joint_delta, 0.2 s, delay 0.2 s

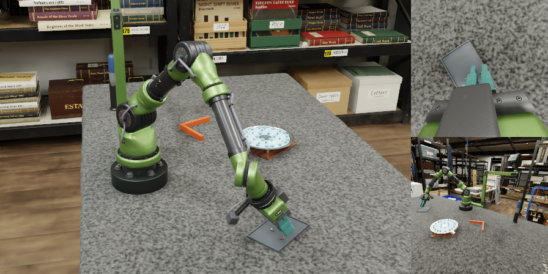R joints 54 41 -12 98 42 58 -135, 326 -368 799, 54 14 -83, 26 -97 0, 12. Camera -90 -1337 1534, 19 88 -43, 98 -21 1

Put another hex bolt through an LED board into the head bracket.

R509520509486490508476500
